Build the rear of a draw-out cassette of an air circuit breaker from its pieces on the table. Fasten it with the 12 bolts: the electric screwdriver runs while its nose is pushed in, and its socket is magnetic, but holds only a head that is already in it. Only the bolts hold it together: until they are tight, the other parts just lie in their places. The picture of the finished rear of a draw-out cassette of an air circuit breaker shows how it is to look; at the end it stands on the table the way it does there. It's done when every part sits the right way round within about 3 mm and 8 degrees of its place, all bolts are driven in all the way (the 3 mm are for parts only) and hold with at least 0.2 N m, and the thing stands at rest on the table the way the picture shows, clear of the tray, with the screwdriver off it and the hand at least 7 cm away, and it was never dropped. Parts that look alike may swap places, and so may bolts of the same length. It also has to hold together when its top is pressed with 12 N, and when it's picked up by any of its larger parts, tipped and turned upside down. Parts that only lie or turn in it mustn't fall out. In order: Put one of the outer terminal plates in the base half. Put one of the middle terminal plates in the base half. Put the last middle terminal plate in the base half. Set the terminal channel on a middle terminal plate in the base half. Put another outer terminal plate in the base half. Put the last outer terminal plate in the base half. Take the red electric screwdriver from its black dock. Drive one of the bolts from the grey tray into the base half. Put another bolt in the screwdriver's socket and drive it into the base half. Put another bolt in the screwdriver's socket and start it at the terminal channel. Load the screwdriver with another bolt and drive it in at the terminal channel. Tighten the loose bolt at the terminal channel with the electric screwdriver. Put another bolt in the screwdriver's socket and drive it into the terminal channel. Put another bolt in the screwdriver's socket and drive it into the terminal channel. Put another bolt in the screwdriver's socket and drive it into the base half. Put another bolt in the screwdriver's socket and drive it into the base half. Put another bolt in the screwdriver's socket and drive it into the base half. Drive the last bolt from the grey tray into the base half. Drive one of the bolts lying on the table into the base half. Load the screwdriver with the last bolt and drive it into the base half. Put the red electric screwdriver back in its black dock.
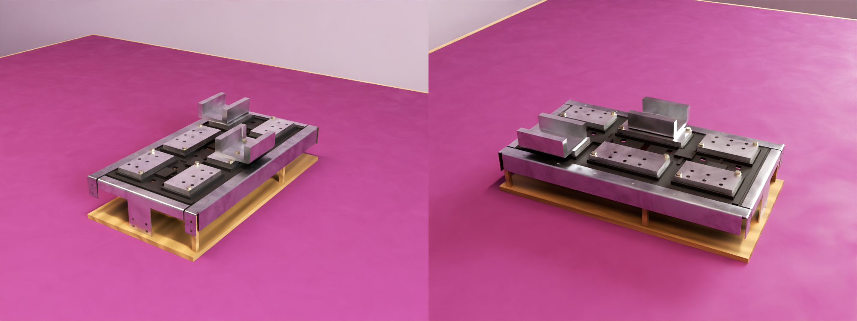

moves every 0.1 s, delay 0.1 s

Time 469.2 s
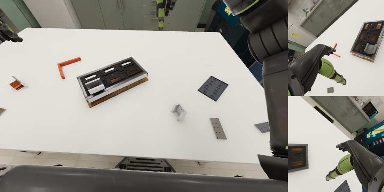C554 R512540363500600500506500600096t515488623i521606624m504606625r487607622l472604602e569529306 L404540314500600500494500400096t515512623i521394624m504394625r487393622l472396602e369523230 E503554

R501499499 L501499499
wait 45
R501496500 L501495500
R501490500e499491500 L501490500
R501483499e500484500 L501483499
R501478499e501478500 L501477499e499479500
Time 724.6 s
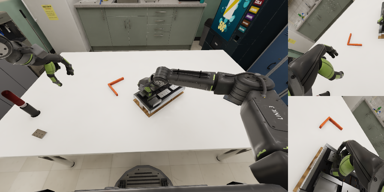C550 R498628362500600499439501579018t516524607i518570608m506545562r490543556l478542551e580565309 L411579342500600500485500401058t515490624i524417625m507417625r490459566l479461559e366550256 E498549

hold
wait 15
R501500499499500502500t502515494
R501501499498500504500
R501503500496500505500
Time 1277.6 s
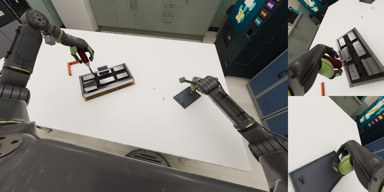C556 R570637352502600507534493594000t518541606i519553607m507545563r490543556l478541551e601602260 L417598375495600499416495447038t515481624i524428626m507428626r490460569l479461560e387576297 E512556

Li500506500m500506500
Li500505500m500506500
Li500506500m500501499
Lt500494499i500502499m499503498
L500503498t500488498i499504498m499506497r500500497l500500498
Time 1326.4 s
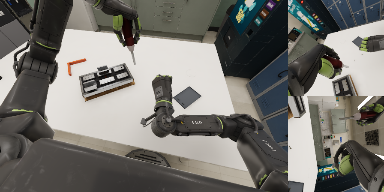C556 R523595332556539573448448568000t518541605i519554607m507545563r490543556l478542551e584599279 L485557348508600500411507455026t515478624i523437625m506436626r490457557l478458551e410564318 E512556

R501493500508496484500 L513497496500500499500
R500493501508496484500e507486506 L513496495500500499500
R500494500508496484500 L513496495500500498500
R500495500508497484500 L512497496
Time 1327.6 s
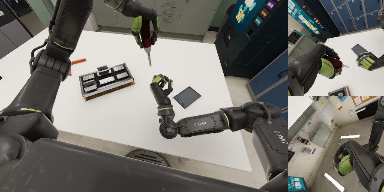C556 R521587334550468580414481547000t518541605i519554607m507545563r490543556l478542551e590586284 L501556345514599500412513455026t515478624i523437625m506436626r490457557l478458551e420564321 E512556

R500498501509500484500e502489504 L512498495500500498500
R500498501508500486500 L511498495
L506498497
hold
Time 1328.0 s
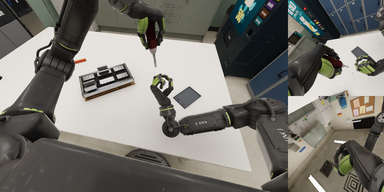C556 R521586335542449575411495546000t518541605i519554607m507545563r490543556l478542551e591582285 L505556343517599500412515455026t515478624i523437625m506436626r490457557l478458551e423565322 E512556

R500499498500500500500
hold
hold
R500499500502501497500 L502498498
R501499501506501491500 L507498497500500499500
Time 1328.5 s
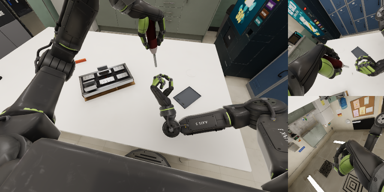C556 R521586334541449575411495546000t518541605i519554607m507545563r490543556l478542551e592581285 L505556343517599500412515455026t515478624i523437625m506436626r490457557l478458551e423565322 E512556

R501498501508500486500 L511498496500500498500
R501498501509500484500 L512498495500500498500
R501498502510501484500 L512497495500500498500
R501499502510502485500e500490504 L512497495500500498500
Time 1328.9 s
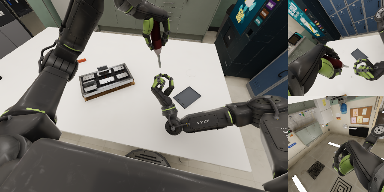C556 R521585335530432567412508547000t518541605i519554607m507545563r490543556l478542551e593579285 L510556342519598500413517454026t515478624i523437625m506436626r490457557l478458551e425565323 E512556

R501499502510502485500 L511497496500500498500
R501499502510501485500e506498497 L510498496
R501500502510501485500 L508498497500500499500e503498501
R502499501510502485500e507500495 L505497497
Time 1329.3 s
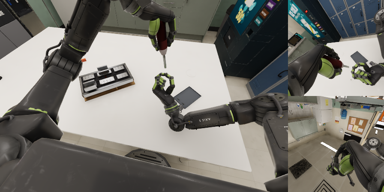C556 R521585336514418556416520551000t518541605i519554607m507545563r490543556l478542551e594576286 L515556341521598499413519454026t515478624i523437625m506436626r490457557l478458551e428565323 E512556

R501499502511502484500e508501494 L502497498
R501500502511502485500
R502500502511502485500
R501500502511502486500e504497497
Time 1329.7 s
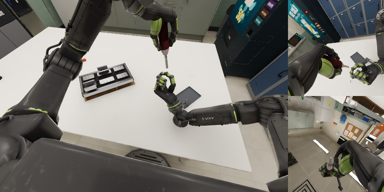C556 R520584337496409541424530558000t518541605i519554607m507545563r490543556l478542551e597576284 L515556340522598499413519454026t515478624i523437625m506436626r490457557l478458551e429565324 E512556

R501500502511502486500e506501494
R501501502512502486500
R501502501512501485500
R501501501511501485500
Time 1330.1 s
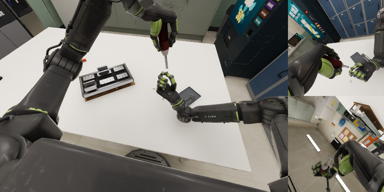C556 R520586337477406525433534566000t518541605i519554607m507545563r490543556l478542551e598576282 L515556340522598499413519454026t515478624i523437625m506436626r490457557l478458551e428565324 E512556

R502501502511502486500e504497499
R501501502512502487500e504502496
R501501502513502487500
R502502502513502486500
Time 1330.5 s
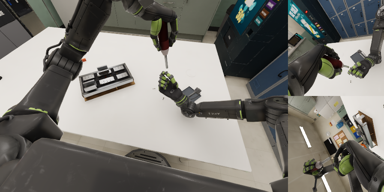C556 R520587338458410510442535573000t518541605i519554607m507545563r490543556l478542551e600574282 L515556340522598499413519454026t515478624i523437625m506436626r490457557l478458551e429565324 E512556

R501504502512501486500
R501502502513501487500
R501501501513501487500
R501502501513501487500e503499498
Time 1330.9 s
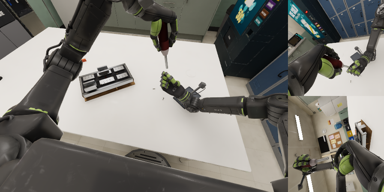C556 R520589338442418496449532580000t518541605i519554607m507545563r490543556l478542551e600571282 L515556340522598499413519454026t515478624i523437625m506436626r490457557l478458551e428565323 E512556

R501503501513501487500
R500504501513501487500
R500504502513500487500t501504498
R500505502514500488500
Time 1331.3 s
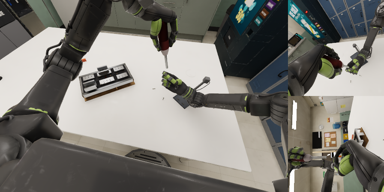C556 R520591339426435481457524587000t518541605i519553607m507545563r490543556l478542551e601570282 L515556340522598499413519454026t515478624i523437625m506436626r490457557l478458551e428565324 E512556

R500504501514500488500
R501505501514500488500
R501507501514500487500
R500511500514499487500i500496498
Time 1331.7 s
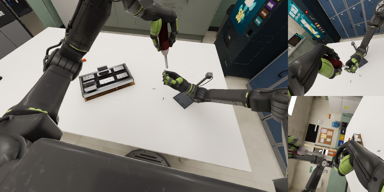C556 R520595339416455470460513591000t518541605i519554607m507545563r490543556l478542551e600567283 L515556340522598499413519454026t515478624i523437625m506436626r490457557l478458551e428565323 E512556

R500513500513499489500
R499516500512499490500
R499515499509499492500
R500510499506500495500
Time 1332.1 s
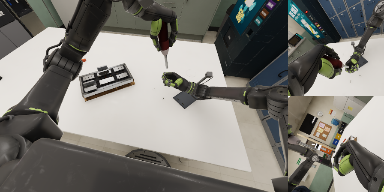C556 R520602340411476462460502592000t518541606i519553607m507545563r490543556l478542551e598567285 L515556340522598499413519454026t515478624i523437625m506436626r490457557l478458551e428565323 E512556

R500505499503500497500
R499502499
R499500499501500499500
hold
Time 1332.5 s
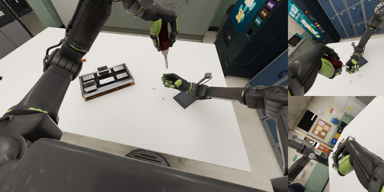C556 R520605340410481461460500592000t518541606i519553607m507545563r490543556l478542551e597567286 L515556340522598499413519454026t515478624i523437625m506436626r490457557l478458551e428565323 E512556

hold
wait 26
L500499499
L501501499500499501500
L502503499500498503500
